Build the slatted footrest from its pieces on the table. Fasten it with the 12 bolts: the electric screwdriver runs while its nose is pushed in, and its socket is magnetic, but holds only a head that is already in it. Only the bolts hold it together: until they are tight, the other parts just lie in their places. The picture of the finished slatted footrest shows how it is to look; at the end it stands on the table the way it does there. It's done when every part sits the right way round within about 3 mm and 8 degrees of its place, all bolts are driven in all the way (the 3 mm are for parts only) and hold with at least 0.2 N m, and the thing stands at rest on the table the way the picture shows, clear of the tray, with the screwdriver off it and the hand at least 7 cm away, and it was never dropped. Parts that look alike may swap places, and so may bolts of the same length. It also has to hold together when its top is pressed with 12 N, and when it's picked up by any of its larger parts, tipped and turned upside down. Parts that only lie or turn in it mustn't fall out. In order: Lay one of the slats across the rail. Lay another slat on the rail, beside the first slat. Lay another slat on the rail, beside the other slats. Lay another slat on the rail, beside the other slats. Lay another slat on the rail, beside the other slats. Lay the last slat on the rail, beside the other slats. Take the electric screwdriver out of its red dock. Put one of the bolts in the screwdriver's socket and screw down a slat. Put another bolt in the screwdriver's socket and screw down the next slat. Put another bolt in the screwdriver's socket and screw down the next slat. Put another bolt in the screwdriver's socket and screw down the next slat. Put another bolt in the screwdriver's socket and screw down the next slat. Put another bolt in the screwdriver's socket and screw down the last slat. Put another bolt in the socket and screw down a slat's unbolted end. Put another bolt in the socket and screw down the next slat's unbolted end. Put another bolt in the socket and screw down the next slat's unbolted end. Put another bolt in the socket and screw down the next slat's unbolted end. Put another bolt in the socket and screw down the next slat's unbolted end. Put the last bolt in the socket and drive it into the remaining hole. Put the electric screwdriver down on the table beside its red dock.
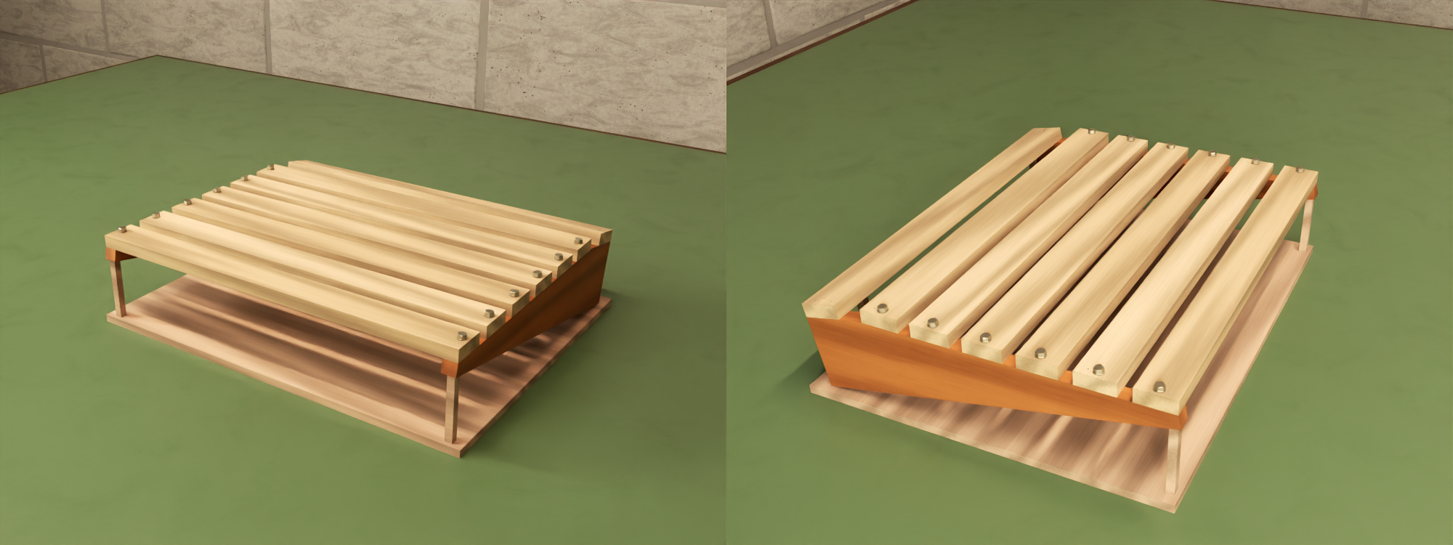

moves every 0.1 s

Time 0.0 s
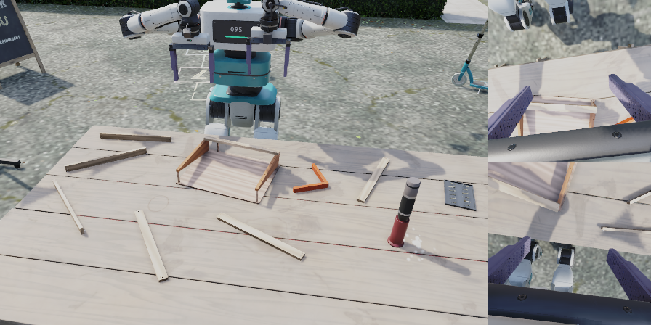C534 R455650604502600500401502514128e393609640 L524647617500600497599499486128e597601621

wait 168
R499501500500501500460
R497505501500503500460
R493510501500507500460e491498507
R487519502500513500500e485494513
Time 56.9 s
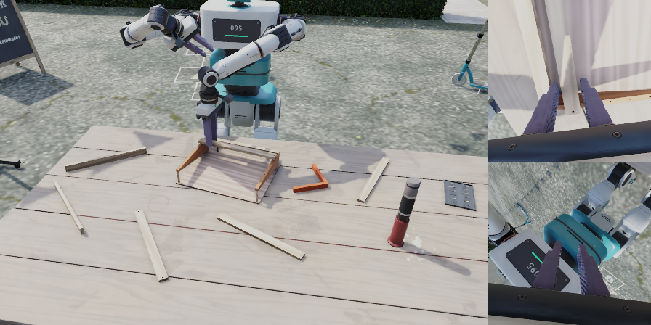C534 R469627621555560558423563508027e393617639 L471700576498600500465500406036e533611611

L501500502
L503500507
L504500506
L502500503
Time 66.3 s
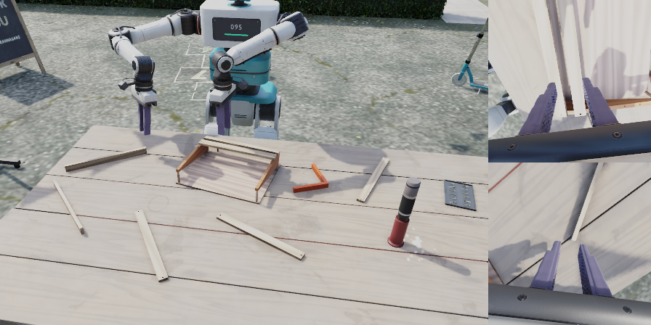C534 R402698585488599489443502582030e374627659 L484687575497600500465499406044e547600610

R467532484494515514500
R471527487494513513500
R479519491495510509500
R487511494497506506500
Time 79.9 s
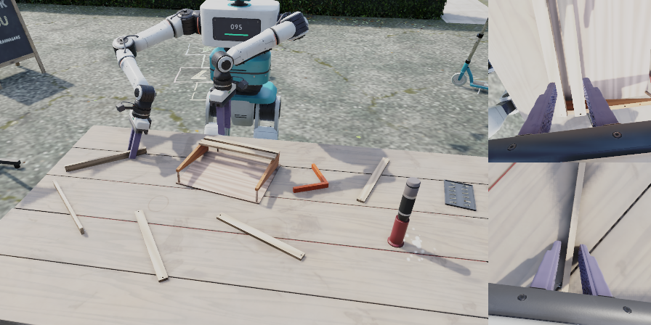C534 R388719580469594484456501590030e377636656 L484687575497600500465499406044e547600610

R500501500
hold
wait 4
R500501500500500500471
hold
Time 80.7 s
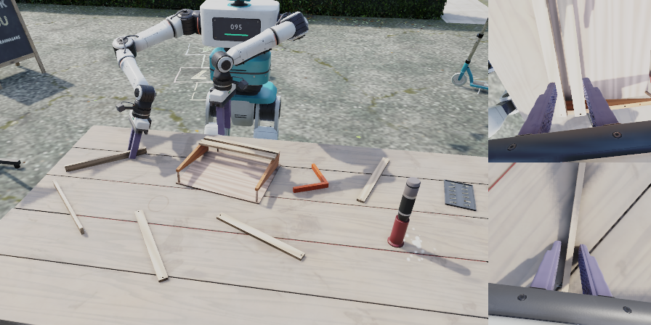C534 R388719580469594484456501590030e377636656 L484687575497600500465499406044e547600610

hold
hold
hold
R499501500
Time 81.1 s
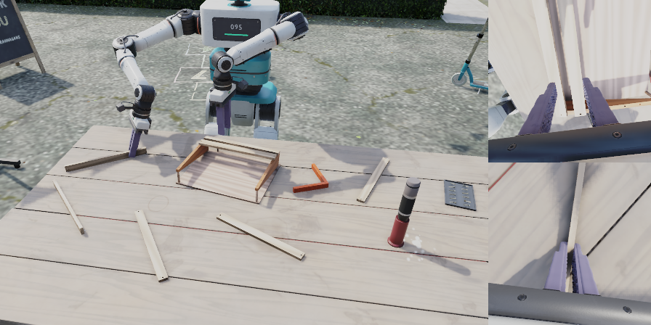C534 R388719580469594484456501590009e377636656 L484687575497600500465499406044e547600610

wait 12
R500499500
R500495500
R500488499
R501476499
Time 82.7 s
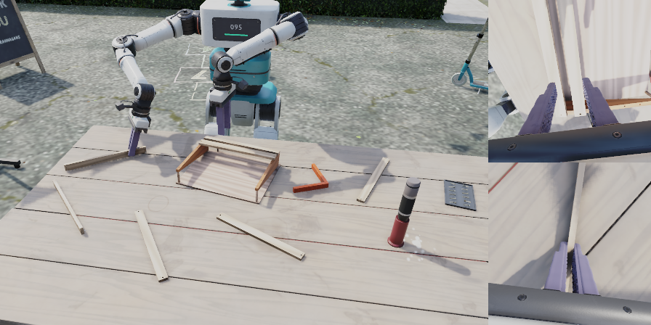C534 R387717581469594484456501590009e377635657 L484687575497600500465500406044e547600610

R502466500
R501459500
R500456500
R500458500
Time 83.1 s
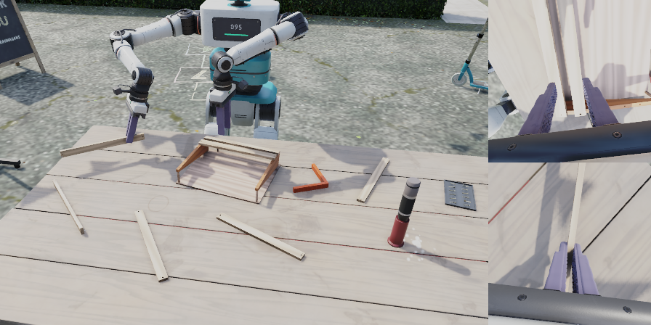C534 R388703580470594484456501590009e375628658 L484687575497600500465500406044e547600610

R500464500500500500500
R500475500
R500485500
hold
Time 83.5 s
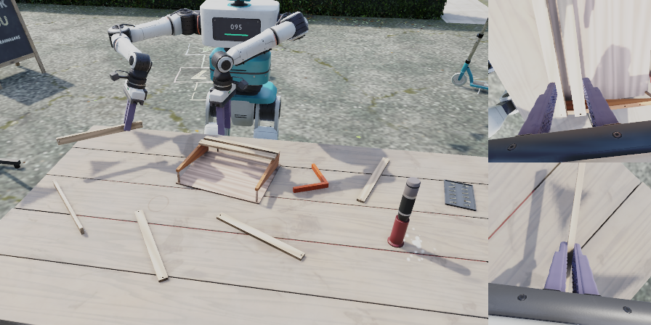C534 R388689581470594484456501590009e374624658 L484687575497600500465500406044e547600610

R500498499
hold
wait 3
L500499500
R500499500
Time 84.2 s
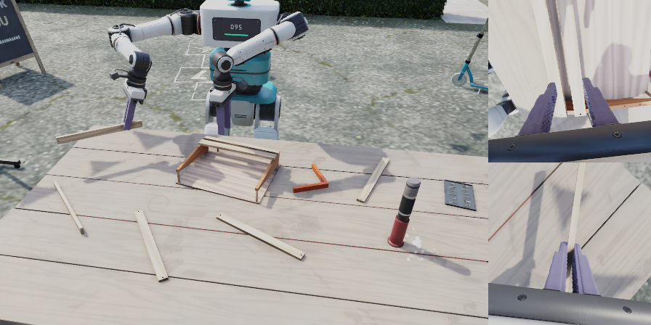C534 R388688580470594484456501590009e374624658 L484687575497600500465500406044e547600610

Le501504501
hold
Re500510500 Le501509503
Re500512500 Le501510503
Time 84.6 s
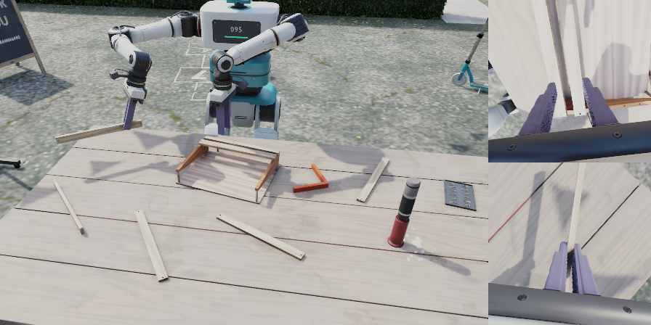C534 R388688580470594484456502590009e374626658 L484686575497600500465499406044e547602610

Re500513500 Le501512504
Re500510499 Le501510503
hold
R500500500e501507499 L500500500e500507502
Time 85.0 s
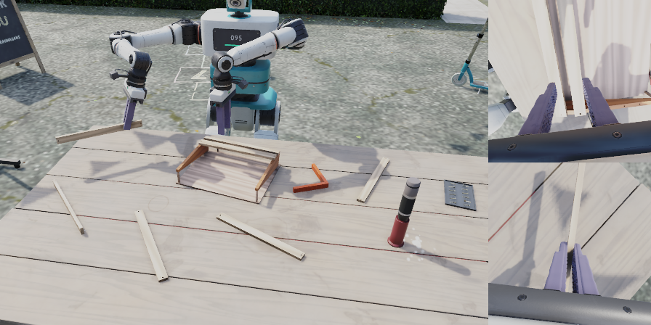C534 R388688580470594484456501590009e374631658 L484686575497600500465499406044e548606611

R500501500 L500501500
hold
hold
hold
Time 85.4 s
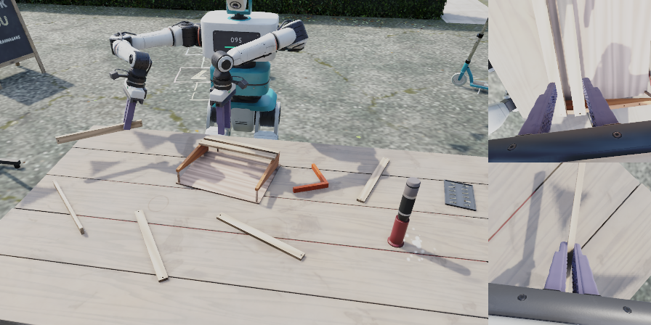C534 R388688580470594484456501590009e374632658 L484686575497600500465499406044e548607612

hold
hold
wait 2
R501500499 L501500500 B497500504
R505500495500499500500 L506500499500499500500 B486500516
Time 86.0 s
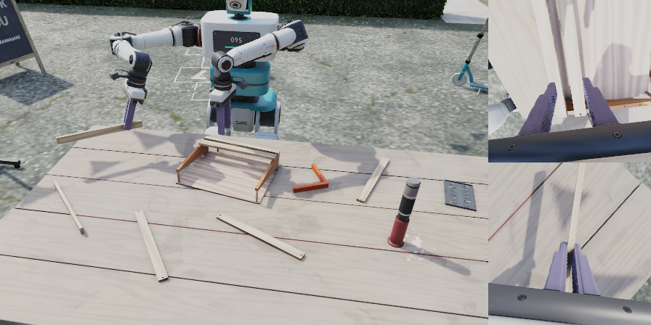C534 R388688580470594484456501590009e375632658 L484687575497600500465500406044e548607612

R516499488500496500500 L516500499500496500500 B471499533
R527497482499494501500 L527499500500494500500 B456498548
R532497480499494501500 L531498501499494501500 B448498558
R527499484499495501500 L526499502500495500500 B445497561
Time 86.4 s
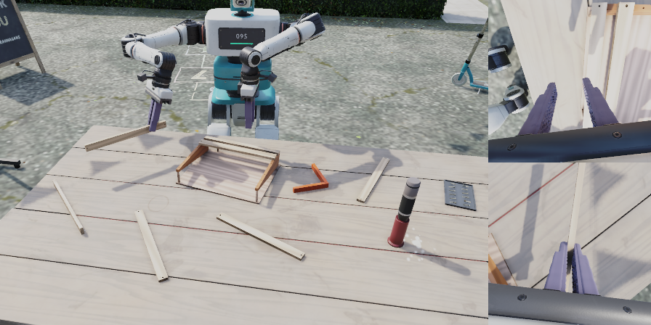C534 R412688577473594479441501581009e391632652 L508687588498600500482500402044e571605638

R517500491499497500500 L515499501500497500500 B449497557
R500501499 L500500500500500500500 B459498546
R484501505500502499500 L487501497500503499500 B474499530
R471502509500505500500 L475502494501505499500 B490500514
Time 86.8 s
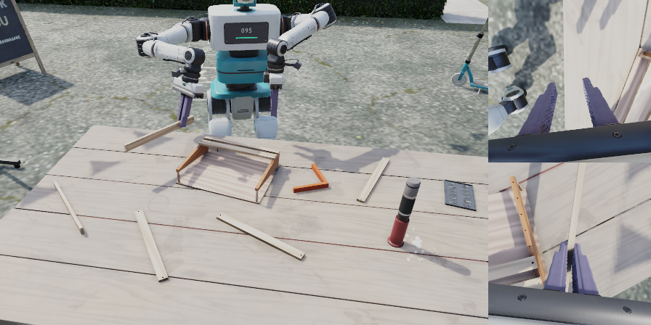C534 R440688585477594474427501568009e402632655 L532686614497600499500499400044e582605667

R468502510501506500500 L472502493501505499500 B499500511
R482502506 L484501496 B502500523
R506499498500499500500 L505500501500499500500 B501500541
R527498491500495501500 L523499505500496501500 B500500556
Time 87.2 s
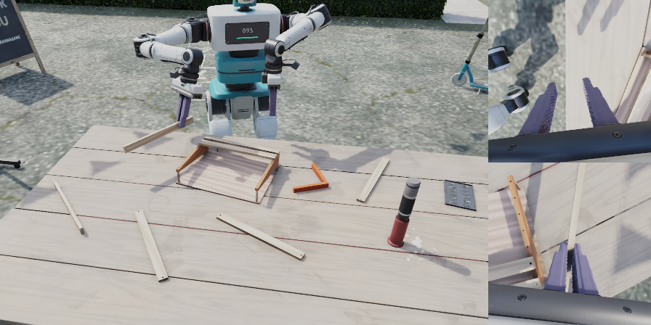C534 R439689584478594474427501568009e403632651 L531687614498600500501500400044e582606671

R533499490500494501500 L527500507500494501500 B500500564
R527500494499495500500 L520500507500495501500 B500500565
R514500497 L510500505 B500500561
R500500500499500500500 L500500501 B500500553
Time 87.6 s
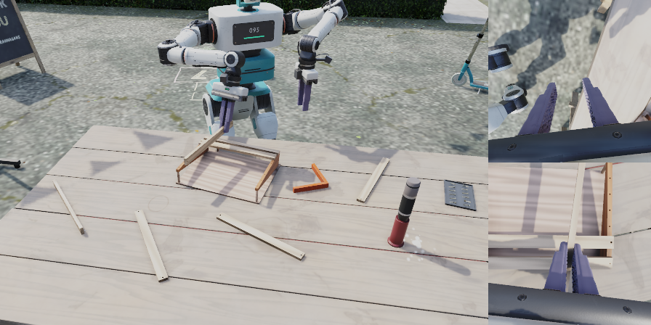C534 R483688574485594469411501547009e431632631 L564687626497600499527500404044e601605692

R487500501500502500500 L491500496500502499500 B500500539
R475500501500504500500 L483500490500505499500 B500500522
R464500502500506499500 L476500485500506499500 B502500507
R463500502500506499500 L474500485500506500500 B510500500
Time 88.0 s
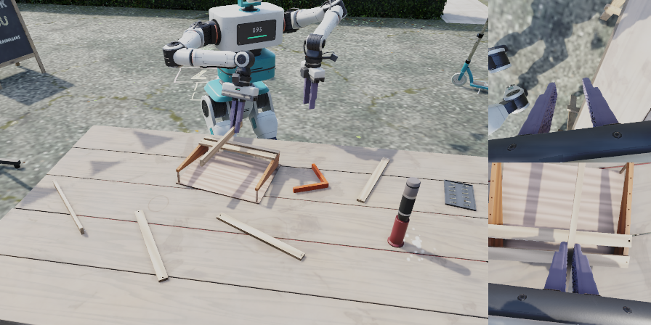C534 R490688573486594468409501542009e432632627 L569687629498600498531499405044e599606696

R472500502501505500500 L480500489500505500500 B522500499
R486501501501503501500 L491501493 B534500500
R495502500 L497502496500501500500 B544500500
B553500500
